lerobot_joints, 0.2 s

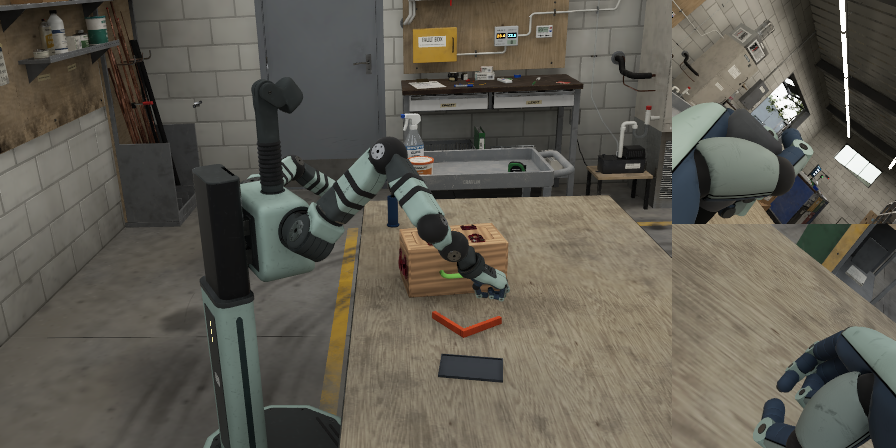R joints 146 19 -70 107 -58 -4 -2, 403 -522 143, 14 25 -96, 87 -50 0, 2, tips 15 29 90, 15 51 92, 5 37 62, -8 34 56. L joints 99 49 33 67 -62 18 19, 685 341 245, 59 -75 30, -72 -66 -22, 0, tips 33 -54 86, 16 -30 63, 4 -28 60, -8 -27 55. Torso joints 598. Base. Camera -539 -1699 892, 39 85 -34, 90 -43 -5
{"right_j1.pos": 145.5, "right_j2.pos": 19.0, "right_j3.pos": -70.2, "right_j4.pos": 106.8, "right_j5.pos": -57.6, "right_j6.pos": -4.0, "right_j7.pos": -1.8, "right_grip.pos": 3, "right_thumb_x.pos": 14.8, "right_thumb_y.pos": 28.7, "right_thumb_z.pos": 90.1, "right_index_x.pos": 15.1, "right_index_y.pos": 50.8, "right_index_z.pos": 91.5, "right_middle_x.pos": 5.3, "right_middle_y.pos": 36.6, "right_middle_z.pos": 62.1, "right_ring_x.pos": -8.1, "right_ring_y.pos": 33.7, "right_ring_z.pos": 55.7, "left_j1.pos": 99.1, "left_j2.pos": 49.2, "left_j3.pos": 33.3, "left_j4.pos": 66.8, "left_j5.pos": -62.0, "left_j6.pos": 18.3, "left_j7.pos": 18.7, "left_grip.pos": 0, "left_thumb_x.pos": 32.7, "left_thumb_y.pos": -53.6, "left_thumb_z.pos": 85.7, "left_index_x.pos": 16.3, "left_index_y.pos": -29.9, "left_index_z.pos": 63.4, "left_middle_x.pos": 4.5, "left_middle_y.pos": -28.2, "left_middle_z.pos": 60.4, "left_ring_x.pos": -7.7, "left_ring_y.pos": -26.5, "left_ring_z.pos": 54.6, "t1.pos": 597.6, "forward.pos": 0.0, "left.pos": 0.0, "turn_left.pos": 0.0}

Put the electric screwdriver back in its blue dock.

{"right_j1.pos": 145.6, "right_j2.pos": 19.0, "right_j3.pos": -70.2, "right_j4.pos": 106.8, "right_j5.pos": -57.6, "right_j6.pos": -4.0, "right_j7.pos": -1.8, "right_grip.pos": 3, "right_thumb_x.pos": 14.8, "right_thumb_y.pos": 28.6, "right_thumb_z.pos": 90.1, "right_index_x.pos": 15.0, "right_index_y.pos": 50.8, "right_index_z.pos": 91.6, "right_middle_x.pos": 5.3, "right_middle_y.pos": 36.6, "right_middle_z.pos": 62.2, "right_ring_x.pos": -8.1, "right_ring_y.pos": 33.7, "right_ring_z.pos": 55.8, "left_j1.pos": 99.0, "left_j2.pos": 49.2, "left_j3.pos": 33.2, "left_j4.pos": 66.8, "left_j5.pos": -62.1, "left_j6.pos": 18.3, "left_j7.pos": 18.5, "left_grip.pos": 0, "left_thumb_x.pos": 28.4, "left_thumb_y.pos": -63.5, "left_thumb_z.pos": 79.9, "left_index_x.pos": 16.6, "left_index_y.pos": -36.8, "left_index_z.pos": 42.4, "left_middle_x.pos": 5.5, "left_middle_y.pos": -38.1, "left_middle_z.pos": 45.4, "left_ring_x.pos": -7.5, "left_ring_y.pos": -36.5, "left_ring_z.pos": 41.6, "t1.pos": 597.7, "forward.pos": 0.0, "left.pos": -0.1, "turn_left.pos": 0.0}
